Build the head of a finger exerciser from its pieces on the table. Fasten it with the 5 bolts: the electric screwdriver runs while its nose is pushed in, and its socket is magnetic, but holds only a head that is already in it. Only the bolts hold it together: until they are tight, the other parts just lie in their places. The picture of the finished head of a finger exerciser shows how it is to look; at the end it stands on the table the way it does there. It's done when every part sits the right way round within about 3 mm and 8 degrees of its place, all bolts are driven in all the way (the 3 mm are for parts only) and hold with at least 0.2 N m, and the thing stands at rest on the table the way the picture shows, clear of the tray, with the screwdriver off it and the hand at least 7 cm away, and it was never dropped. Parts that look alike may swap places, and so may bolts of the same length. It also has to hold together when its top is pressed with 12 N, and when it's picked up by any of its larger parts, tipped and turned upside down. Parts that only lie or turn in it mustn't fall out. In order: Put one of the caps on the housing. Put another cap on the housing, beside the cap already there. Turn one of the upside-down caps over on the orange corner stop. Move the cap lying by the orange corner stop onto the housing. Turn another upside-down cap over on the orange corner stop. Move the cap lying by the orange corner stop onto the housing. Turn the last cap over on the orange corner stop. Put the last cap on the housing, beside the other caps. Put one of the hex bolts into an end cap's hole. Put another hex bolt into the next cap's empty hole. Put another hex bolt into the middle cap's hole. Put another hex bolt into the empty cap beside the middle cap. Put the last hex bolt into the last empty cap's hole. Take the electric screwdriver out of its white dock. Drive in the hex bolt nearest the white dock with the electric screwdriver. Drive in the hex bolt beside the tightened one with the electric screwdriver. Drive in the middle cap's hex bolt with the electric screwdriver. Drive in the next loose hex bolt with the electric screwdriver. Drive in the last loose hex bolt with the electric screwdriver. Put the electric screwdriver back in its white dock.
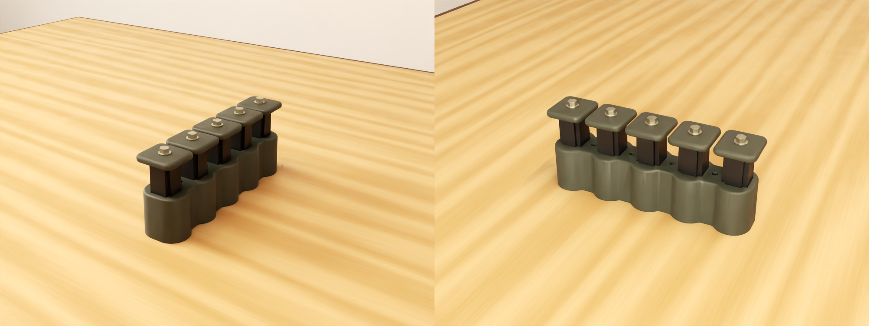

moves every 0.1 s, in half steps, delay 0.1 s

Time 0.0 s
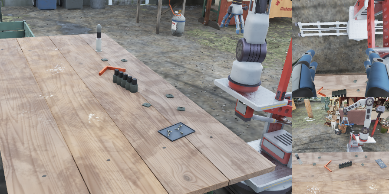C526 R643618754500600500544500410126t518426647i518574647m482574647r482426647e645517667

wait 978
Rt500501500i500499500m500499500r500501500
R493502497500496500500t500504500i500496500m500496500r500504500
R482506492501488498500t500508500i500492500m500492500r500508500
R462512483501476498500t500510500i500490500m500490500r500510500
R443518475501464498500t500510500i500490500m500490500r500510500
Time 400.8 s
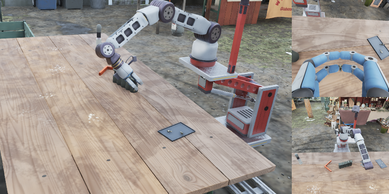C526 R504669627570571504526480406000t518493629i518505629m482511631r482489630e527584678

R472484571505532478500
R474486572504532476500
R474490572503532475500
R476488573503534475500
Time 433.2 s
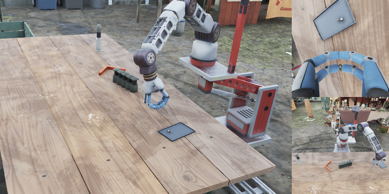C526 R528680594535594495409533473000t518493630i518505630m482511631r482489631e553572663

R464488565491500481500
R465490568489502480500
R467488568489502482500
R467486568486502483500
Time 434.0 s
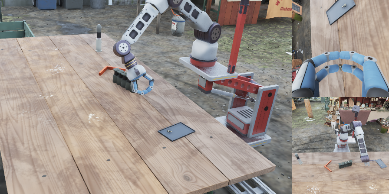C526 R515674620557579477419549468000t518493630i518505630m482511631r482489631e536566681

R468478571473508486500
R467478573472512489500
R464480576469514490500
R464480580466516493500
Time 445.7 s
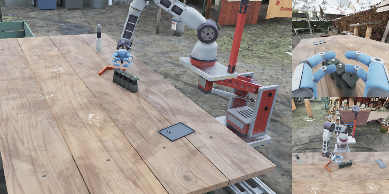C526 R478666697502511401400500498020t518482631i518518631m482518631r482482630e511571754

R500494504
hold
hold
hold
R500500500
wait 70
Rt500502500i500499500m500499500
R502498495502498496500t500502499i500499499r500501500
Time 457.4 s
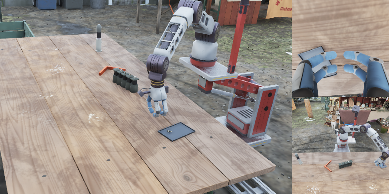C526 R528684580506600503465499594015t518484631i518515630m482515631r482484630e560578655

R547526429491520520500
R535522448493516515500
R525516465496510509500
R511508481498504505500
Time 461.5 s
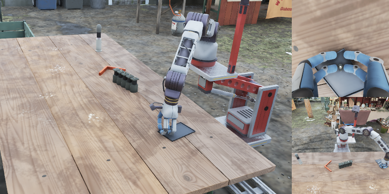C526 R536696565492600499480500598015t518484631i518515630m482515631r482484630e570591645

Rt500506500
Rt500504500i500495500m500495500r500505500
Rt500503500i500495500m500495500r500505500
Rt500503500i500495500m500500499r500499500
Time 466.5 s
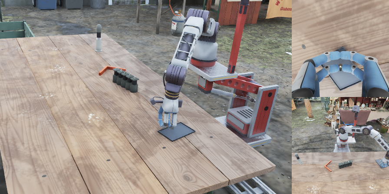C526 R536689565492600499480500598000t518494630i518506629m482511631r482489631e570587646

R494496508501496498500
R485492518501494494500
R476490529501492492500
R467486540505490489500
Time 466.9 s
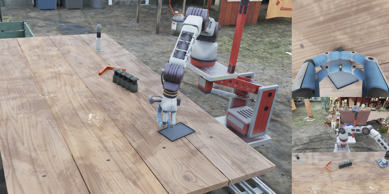C526 R534688567494600499477500597000t518494630i518506629m482511631r482489631e569586647

R463484547506486487500
R458482554507484485500
R458478558505482485500
R459484561503482484500
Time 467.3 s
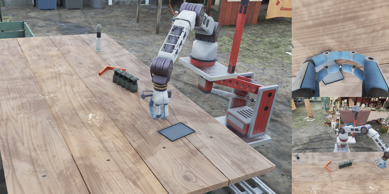C526 R526684578504600503465499594000t518494630i518506629m482511631r482489631e561581653

R461486562503482484500
R461488562501482483500
R461490562499482482500
R460490563496480480500
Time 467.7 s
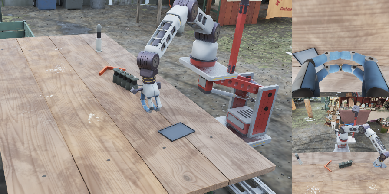C526 R519682589514599504455503589000t518494630i518506629m482511631r482489631e555577658

R461490566495480478500
R463492571493480477500
R463490573490480478500
R464490574486478478500
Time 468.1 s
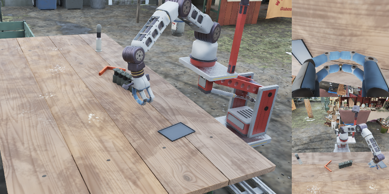C526 R512680603528596503444514582000t518494630i518506629m482511631r482489631e546575665

R464488574483478479500
R467488577479478478500
R467484582475478478500
R469484583470478480500
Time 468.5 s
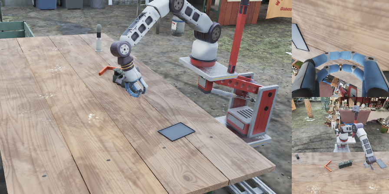C526 R505677618543590496436533569000t518494630i518506629m482511631r482489631e537571675

R470484581467478481500
R472486577464480484500
R472484571463484485500
R477482566463486490500
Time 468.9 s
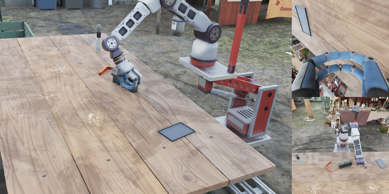C526 R499674634555581482433556548000t518494630i518506629m482511631r482489631e529568687

R477484562464488493500
R479484556465490495500
R480490550467492496500
R481490546468492499500
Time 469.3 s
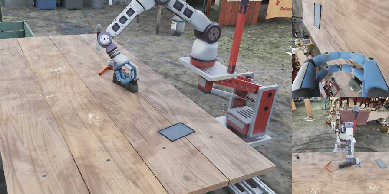C526 R495670646561572467433569527000t518494630i518506629m482511631r482489631e523567699

R484492545469494501500
R484492545470496504500
R484492545470498504500
R482492545469498506500
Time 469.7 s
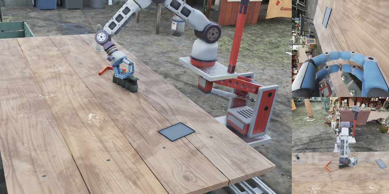C526 R491668655562564454431572509000t518494630i518506629m482511631r482489631e520566708

R483492543468498508500
R482492545467500509500
R480490548466502511500
R478490554465502515500
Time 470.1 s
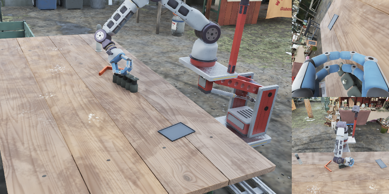C526 R487666665558554439427567490000t518494630i518506629m482511631r482489631e516566719

R479492556461504518500
R479494561460506521500
R478494563460508526500
R476496564461508528500
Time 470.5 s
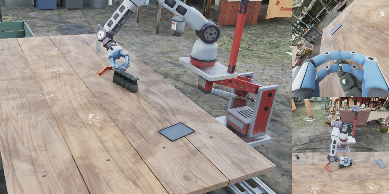C526 R482664676548543423417551476000t518494630i518506629m482511631r482489631e514566731

R475500565460510530500
R473504565463512534500
R475506565465514535500
R477510560469514534500
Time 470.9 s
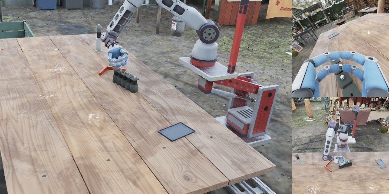C526 R476664689533529410406523474000t518494630i518506629m482511631r482489631e511569744

R482514554474514532500
R488512541482512525500
R491506529488508517500
R495502515493504510500
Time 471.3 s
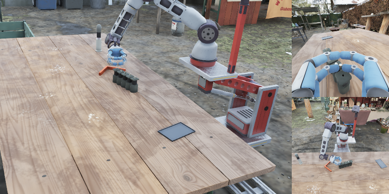C526 R473666698520521404402502480000t518494630i518506629m482511631r482489631e510573752

hold
hold
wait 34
R500502500
R500504500
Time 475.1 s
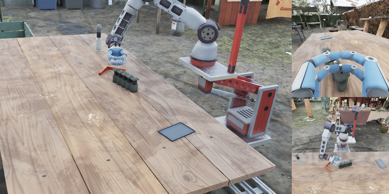C526 R472666698519520404402500480000t518494630i518506629m482511631r482489631e510573752

R498508499
R498510499501500503500
R496512498
R498510499
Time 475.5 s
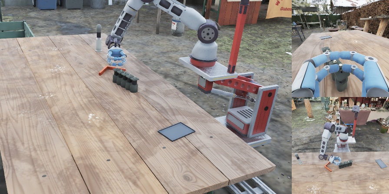C526 R472667698519521404402499480000t518494630i518506629m482511631r482489631e509574752

R498508499
R500504500
hold
hold
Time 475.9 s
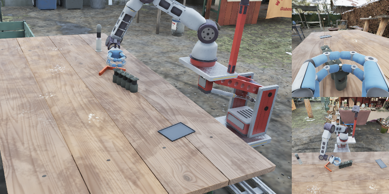C526 R472669698519521404402499480000t518494630i518506629m482511631r482489631e509575752

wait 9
R500500500499500502500
R500502500497498503500
R500504500495498502500
hold
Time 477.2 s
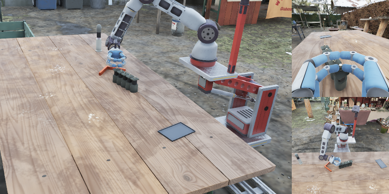C526 R472669698520519404402498480000t518494630i518506629m482511631r482489631e508576752

R500502500497500501500
R500502500496500500500
hold
R502502501
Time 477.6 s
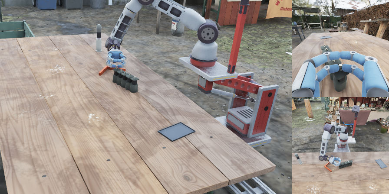C526 R472669698520517403402497480000t518494630i518506629m482511631r482489631e508578753

R500502500
R500502500498500499500
hold
hold
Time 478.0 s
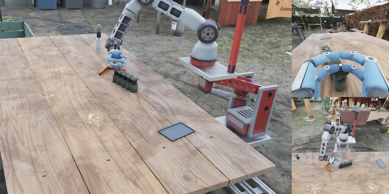C526 R472670698520516403402497480000t518494630i518506629m482511631r482489631e507578753

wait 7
R500502500
R500504500
R500506500498500499500
R500506500
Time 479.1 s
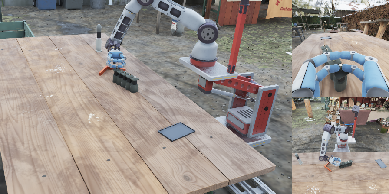C526 R472670698520516403402497480000t518494630i518506629m482511631r482489631e507579753

R500506500498500499500
R500504500497500501500
hold
hold
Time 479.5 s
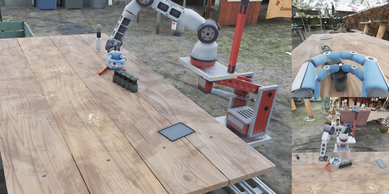C526 R472671698520514403402497480000t518494630i518506629m482511631r482489631e506581753

Rt500501499i500497498m500492496r500507496
Rt500497499i500501499m500497497r500503497
Rt500492501i500508501m500503499r500497499
Rt500490501i500512501m500507499r500493499
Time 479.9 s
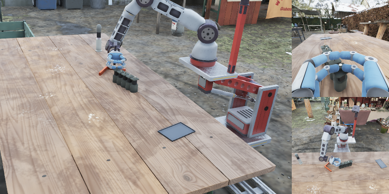C526 R472671698520514403402497480000t518493629i518506629m482511631r482489631e506581753

Rt500492501m500508500r500492500
Ri500506501m500505501r500495501
Rm500502500
hold
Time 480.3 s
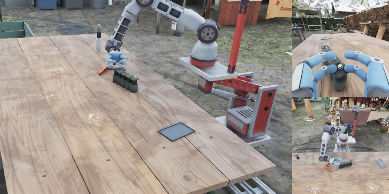C526 R472671698520514403402497480018t518483630i518517630m482518631r482482630e506581753

R499500502
R498500504
R499498508
R498492514503500499500
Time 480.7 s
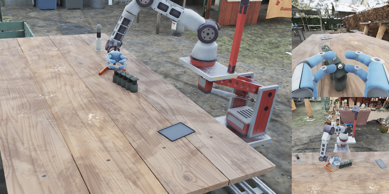C526 R472671698520514403402497480019t518482630i518518631m482518630r482482631e506581753

R496484523504500500500
R495476526
R496472524
R496476518
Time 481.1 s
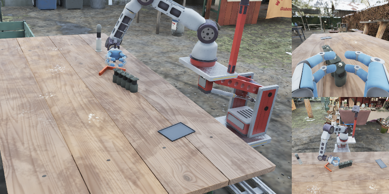C526 R471668702520516403402497480019t518482630i518518631m482518630r482482631e508578756

R499480513
R499490506
R499496502
hold
